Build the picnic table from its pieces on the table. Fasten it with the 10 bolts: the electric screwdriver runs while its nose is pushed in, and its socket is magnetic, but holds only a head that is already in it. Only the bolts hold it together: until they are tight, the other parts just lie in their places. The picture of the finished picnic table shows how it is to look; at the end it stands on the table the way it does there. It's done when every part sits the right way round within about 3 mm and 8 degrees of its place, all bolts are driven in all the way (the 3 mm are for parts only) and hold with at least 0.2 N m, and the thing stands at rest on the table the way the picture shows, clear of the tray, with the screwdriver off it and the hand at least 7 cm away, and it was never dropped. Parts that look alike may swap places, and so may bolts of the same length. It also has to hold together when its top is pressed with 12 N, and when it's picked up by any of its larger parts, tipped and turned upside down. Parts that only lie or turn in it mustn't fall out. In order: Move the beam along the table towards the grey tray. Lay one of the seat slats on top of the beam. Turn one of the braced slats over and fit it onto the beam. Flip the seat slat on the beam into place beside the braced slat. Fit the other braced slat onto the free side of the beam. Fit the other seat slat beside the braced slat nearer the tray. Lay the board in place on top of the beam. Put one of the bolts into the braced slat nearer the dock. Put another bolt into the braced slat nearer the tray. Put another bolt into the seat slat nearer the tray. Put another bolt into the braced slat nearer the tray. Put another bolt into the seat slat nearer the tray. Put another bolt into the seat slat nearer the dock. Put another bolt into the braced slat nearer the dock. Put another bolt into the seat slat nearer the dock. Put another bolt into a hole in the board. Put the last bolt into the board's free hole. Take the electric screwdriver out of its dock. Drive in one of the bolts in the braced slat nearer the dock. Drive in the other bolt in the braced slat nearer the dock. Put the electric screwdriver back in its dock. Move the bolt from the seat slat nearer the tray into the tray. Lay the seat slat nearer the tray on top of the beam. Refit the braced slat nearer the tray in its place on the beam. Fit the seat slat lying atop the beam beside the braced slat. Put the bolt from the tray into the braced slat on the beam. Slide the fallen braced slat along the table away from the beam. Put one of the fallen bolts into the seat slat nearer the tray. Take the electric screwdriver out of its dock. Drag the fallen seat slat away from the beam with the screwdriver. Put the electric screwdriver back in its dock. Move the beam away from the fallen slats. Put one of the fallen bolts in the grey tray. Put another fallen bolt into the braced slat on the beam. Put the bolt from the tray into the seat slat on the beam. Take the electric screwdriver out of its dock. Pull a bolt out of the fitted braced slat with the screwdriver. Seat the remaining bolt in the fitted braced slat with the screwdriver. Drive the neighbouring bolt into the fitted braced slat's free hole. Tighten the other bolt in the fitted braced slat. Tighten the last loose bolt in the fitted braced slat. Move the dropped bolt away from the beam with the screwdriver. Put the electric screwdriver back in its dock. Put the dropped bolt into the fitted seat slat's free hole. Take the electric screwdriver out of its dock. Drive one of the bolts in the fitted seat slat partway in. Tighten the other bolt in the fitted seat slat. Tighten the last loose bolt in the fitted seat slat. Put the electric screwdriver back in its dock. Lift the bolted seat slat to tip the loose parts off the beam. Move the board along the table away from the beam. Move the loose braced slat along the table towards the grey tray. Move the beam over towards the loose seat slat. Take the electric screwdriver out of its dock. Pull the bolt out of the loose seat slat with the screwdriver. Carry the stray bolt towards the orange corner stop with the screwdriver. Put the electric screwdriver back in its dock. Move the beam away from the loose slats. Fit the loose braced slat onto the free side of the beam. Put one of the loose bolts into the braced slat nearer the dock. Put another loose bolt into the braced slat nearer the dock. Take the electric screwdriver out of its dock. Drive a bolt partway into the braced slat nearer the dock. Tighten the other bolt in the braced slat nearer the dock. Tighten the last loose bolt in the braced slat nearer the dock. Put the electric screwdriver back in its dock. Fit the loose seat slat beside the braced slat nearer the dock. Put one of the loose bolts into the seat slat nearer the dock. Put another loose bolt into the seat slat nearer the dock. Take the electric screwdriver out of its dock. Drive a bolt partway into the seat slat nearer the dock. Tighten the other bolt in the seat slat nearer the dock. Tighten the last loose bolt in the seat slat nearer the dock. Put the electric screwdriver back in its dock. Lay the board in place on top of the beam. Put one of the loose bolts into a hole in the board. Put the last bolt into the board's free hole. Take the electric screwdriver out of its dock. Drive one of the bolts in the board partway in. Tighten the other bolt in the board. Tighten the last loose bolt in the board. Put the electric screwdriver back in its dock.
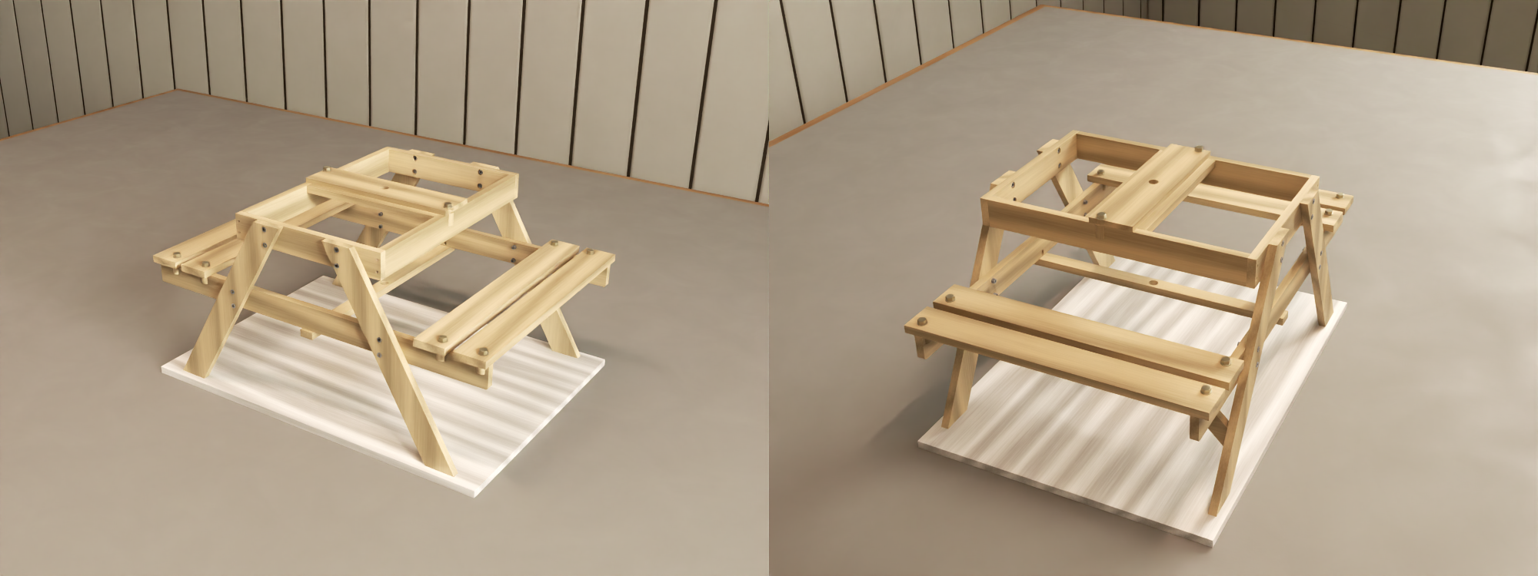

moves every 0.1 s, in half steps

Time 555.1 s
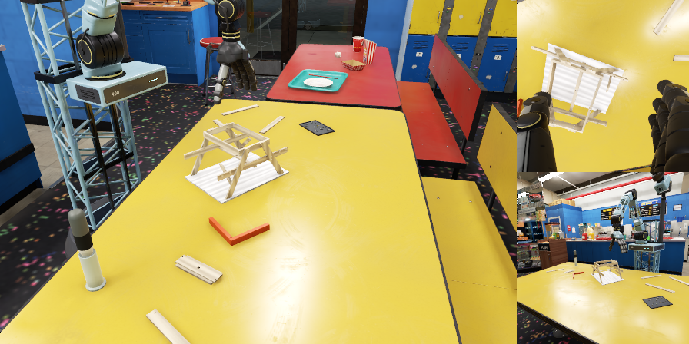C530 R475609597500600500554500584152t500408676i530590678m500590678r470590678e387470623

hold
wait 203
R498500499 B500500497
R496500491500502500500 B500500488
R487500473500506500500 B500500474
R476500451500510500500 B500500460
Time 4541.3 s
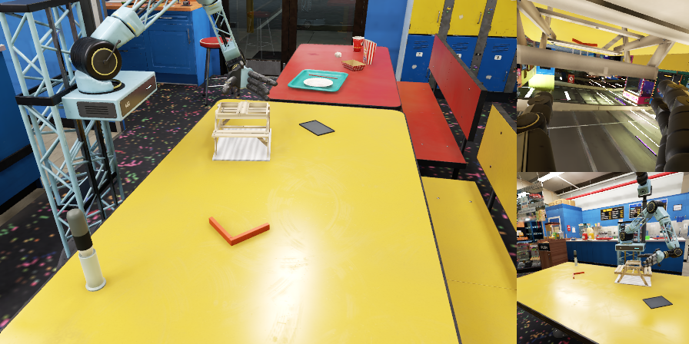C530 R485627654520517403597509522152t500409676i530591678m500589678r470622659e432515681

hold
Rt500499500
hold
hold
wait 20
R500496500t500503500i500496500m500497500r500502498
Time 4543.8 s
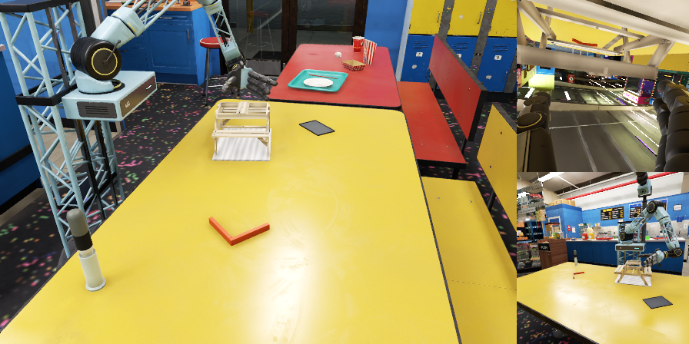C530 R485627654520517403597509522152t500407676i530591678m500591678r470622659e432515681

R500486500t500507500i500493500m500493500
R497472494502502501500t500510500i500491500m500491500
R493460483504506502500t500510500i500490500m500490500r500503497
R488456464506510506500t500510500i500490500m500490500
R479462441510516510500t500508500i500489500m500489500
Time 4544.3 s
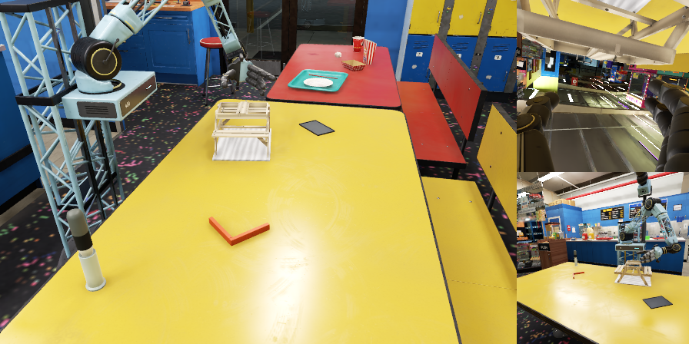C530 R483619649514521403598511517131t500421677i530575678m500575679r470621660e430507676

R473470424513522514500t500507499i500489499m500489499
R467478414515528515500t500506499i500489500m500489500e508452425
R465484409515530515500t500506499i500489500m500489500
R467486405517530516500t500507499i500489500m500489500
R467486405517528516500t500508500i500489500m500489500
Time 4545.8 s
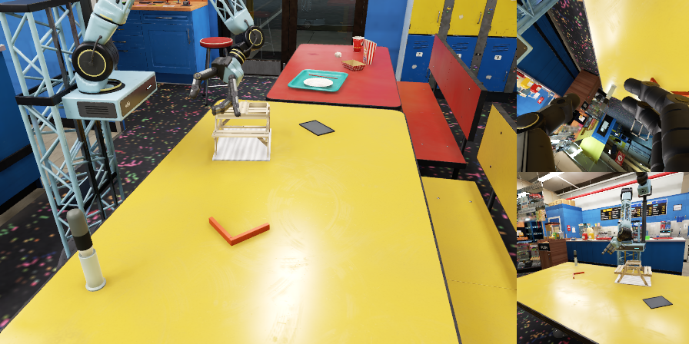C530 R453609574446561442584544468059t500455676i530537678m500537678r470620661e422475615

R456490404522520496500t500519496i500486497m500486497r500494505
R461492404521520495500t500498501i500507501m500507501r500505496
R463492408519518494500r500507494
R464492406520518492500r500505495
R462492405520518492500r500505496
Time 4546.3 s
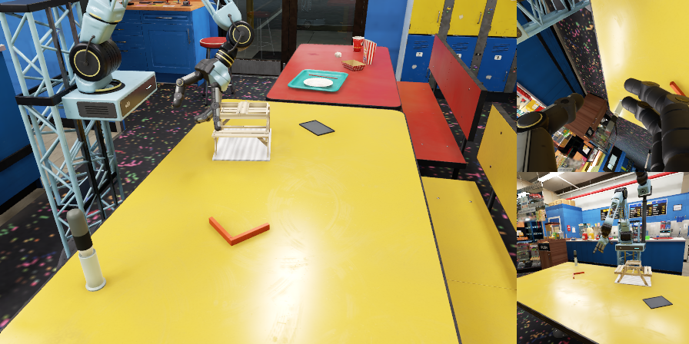C530 R442608548441573466580547462060t500458676i530540678m500541678r470618663e412470599

R461494404518518492500t500498500
R460496401516516488500r500509492
R459496403515516485500r500505496
R456498404513516484500r500504497
R458500405512514486500r500501499
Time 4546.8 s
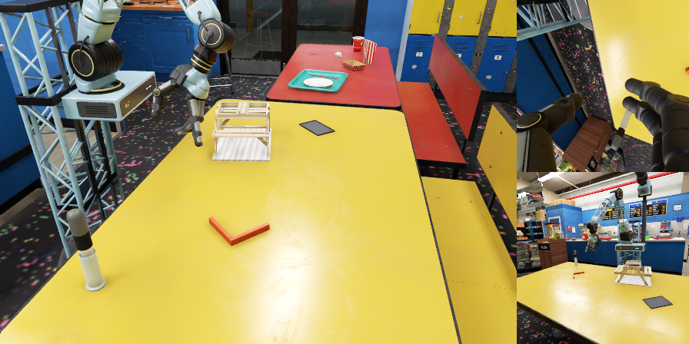C530 R431607523447584487579544457062t500456676i530541678m500541678r470625657e405468586

R459500403512514486500
R458500405510516485500
R460498406509516482500r500502498
R459496408508514481500r500502498
R459498408503512481500
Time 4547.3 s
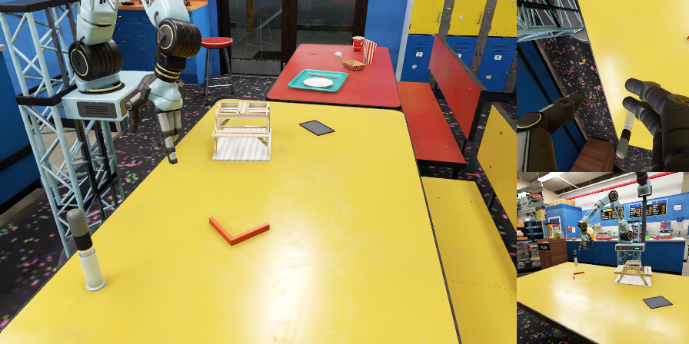C530 R420607497459591502578536450062t500456676i530541678m500541678r470623659e401470572

R461498407502512483500
R464498406502514483500r500503497
R462500405501514480500r500503497
R458504405500514479500
R458506405499512481500
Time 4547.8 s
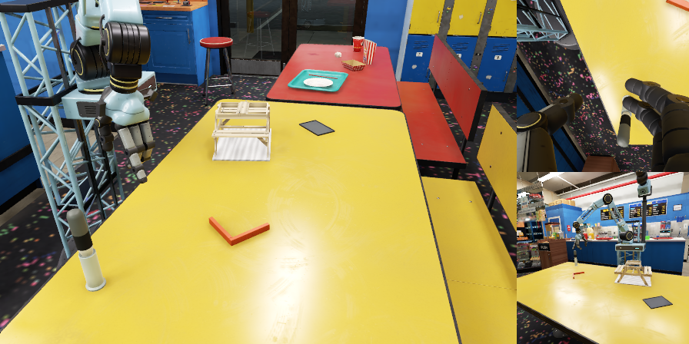C530 R410607472476597509576524440062t500456676i530541678m500541678r470622659e396474557

R460508406496512482500
R460510406493512483500
R456508408491512484500
R458508409491512484500
R459508412491512484500
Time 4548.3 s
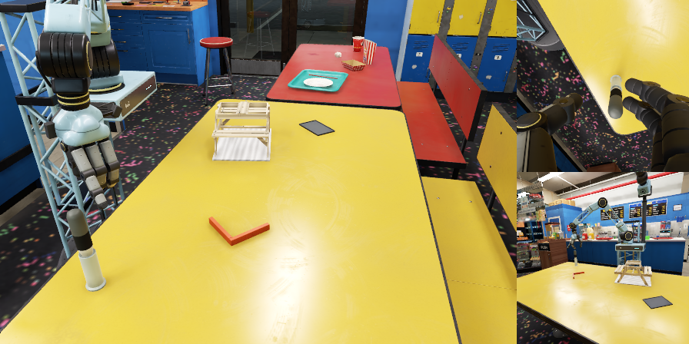C530 R400610449490599506572511432062t500456676i530541678m500541678r470622659e390480542

R463512421491512486500
R470516437492510489500
R481518456493506492500
R490516476
R498512492497502496500
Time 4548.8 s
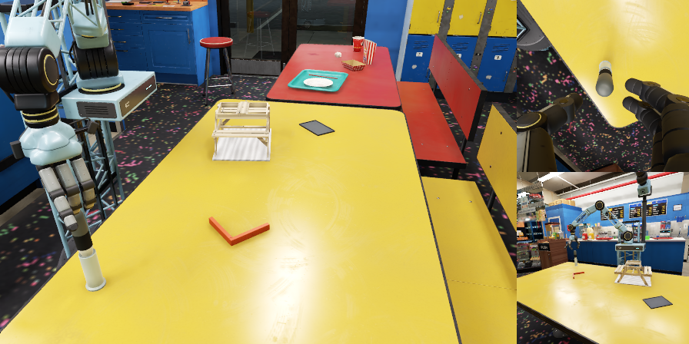C530 R393614433500600501568501427062t500456676i530541678m500541678r470622659e385486532

hold
hold
hold
hold
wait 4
R500506500
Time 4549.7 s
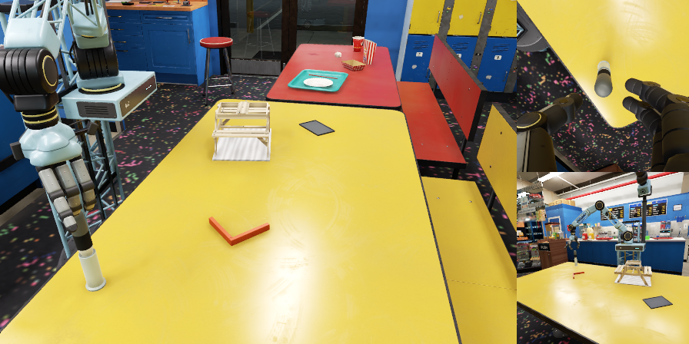C530 R394614433501600501567500426062t500456676i530541678m500541678r470622659e384486531

R500516500
R499534502
R497554501499498497500
R496570498
R497574496499500497500
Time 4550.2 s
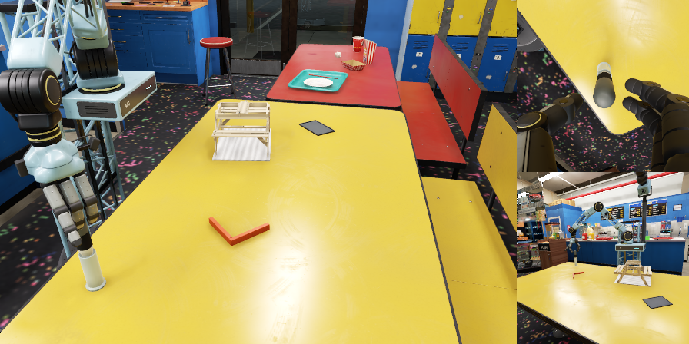C530 R393626433502600500568499427062t500456676i530541678m500541678r470622659e384490527

R501568498499500497500
R500558500
R498550499
R502542501498500499500
R501532503
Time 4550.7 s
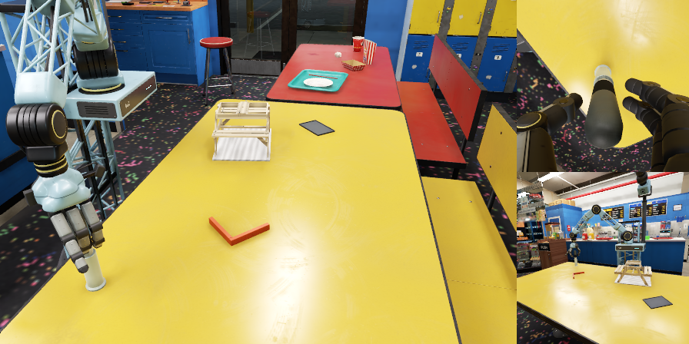C530 R393641432503600500568498427062t500456676i530541678m500541678r470622659e385497520

R501520503
R500510500
hold
R499500502
hold
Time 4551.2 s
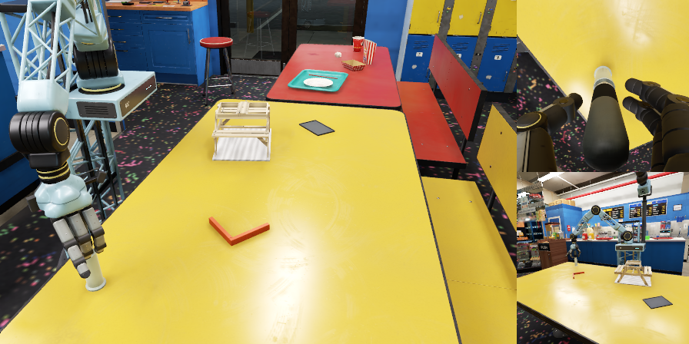C530 R393644433503600500568498427062t500456676i530541678m500541678r470622659e385498519

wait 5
R502500501
R501502503t500501500i500499500m500499500r500502498
Rt500505500i500495500m500495500
hold
Rt500505500i500495500m500495500r500503497
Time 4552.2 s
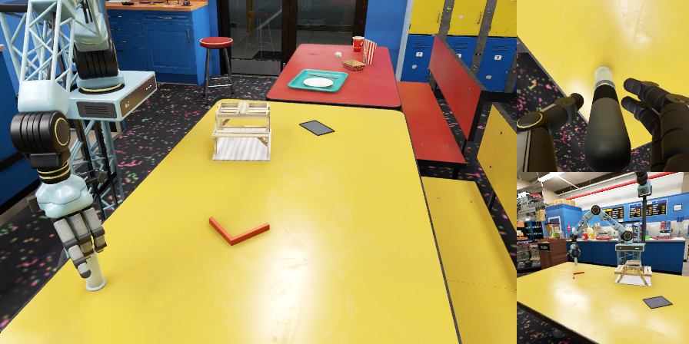C530 R393645433503600500568498427056t500459676i530538678m500538678r470621660e385498519

Rt500505500i500495500m500495500
Rt500505500i500495500m500495500
Rt500505500i500495500m500495500
Rt500505500i500495500m500495500
Rt500505500i500495500m500495500
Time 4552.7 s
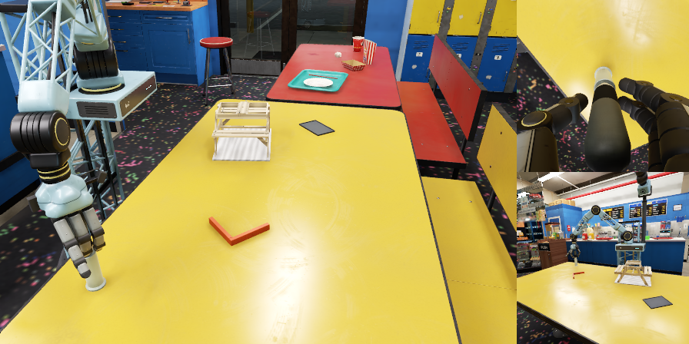C530 R393645433503600500568498427042t500466676i530531678m500531678r470621661e385498519

Rt500505500i500495500m500495500
Rt500505500i500495500m500495500
Rt500505500i500495500m500499500
Rt500505500i500495500
Rt500505500i500495500
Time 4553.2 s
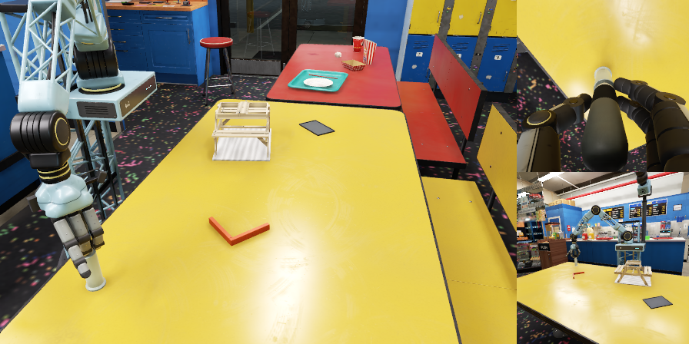C530 R393645433503600500568498427032t500473676i530524678m500528678r470621661e385498519

Rt500505500i500495500
Rt500505500i500495500
Rt500504499i500497499m500496499
Rt500513495i500490496m500488496r500501499
Rt500522490i500482492m500480493r500497502
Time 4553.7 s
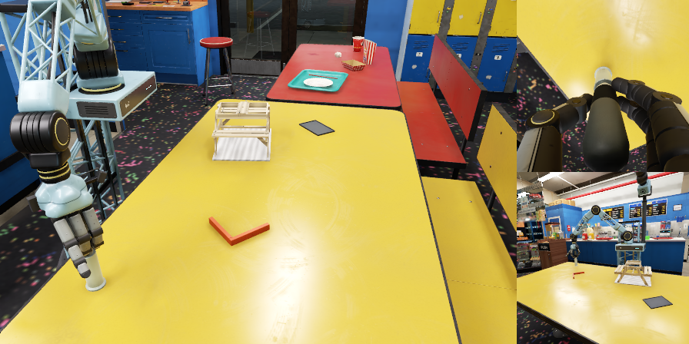C530 R393645433503600500568498427027t500476676i530521678m500527678r470620661e385498519

Rt500525488i500480491m500478492r500493505
Rt500525489i500480492r500493505
Rm500478493r500496503
Rr500499500
Rr500501499
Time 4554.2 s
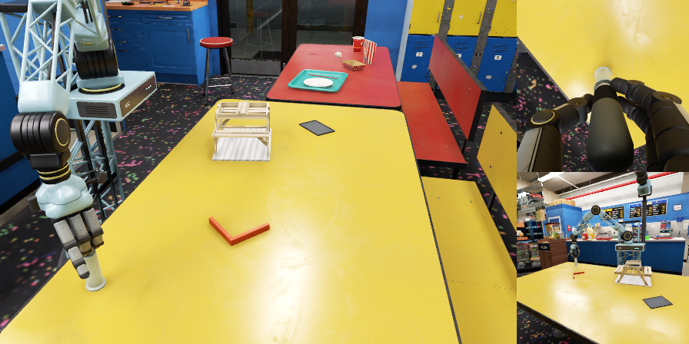C530 R393645433503600500568498427025t500478675i530519677m500526678r470607671e385498519

hold
Rr500503498
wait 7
Rt500523490
R499496502
R501492503
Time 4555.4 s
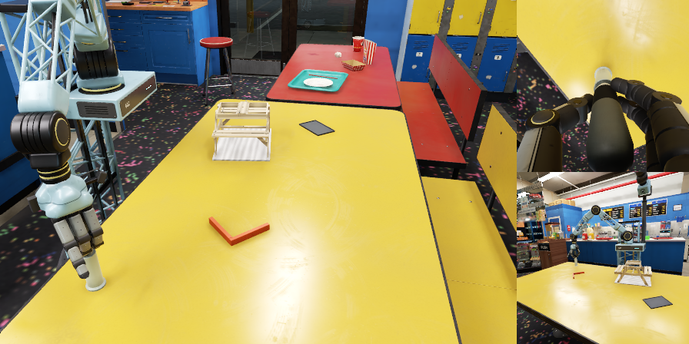C530 R393645433503600500568498427025t500478675i530519677m500526678r470604673e385498519

R501484503
R500472500
R501456498
R499442497
R499430497
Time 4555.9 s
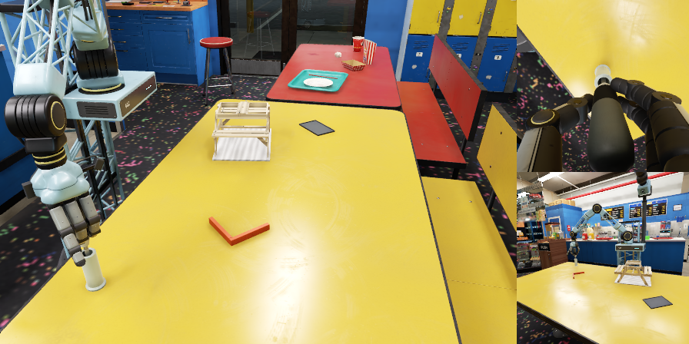C530 R393636433503600500568498427025t500478675i530519677m500526678r470604673e384494523

R501420498
R503420504
R508426515
R513438530500498500500
R521454550502496501500
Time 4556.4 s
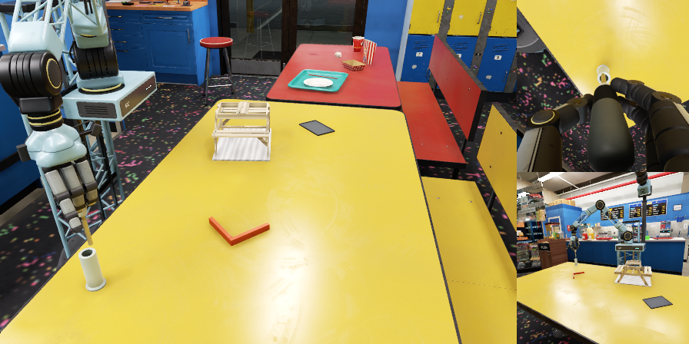C530 R395616437503600499569497427024t500478675i530519677m500526678r470605673e383485533

R530470566502494501500
R538480582500492500500
R541484592500490500500
R542486595502490501500
R543490593502492501500
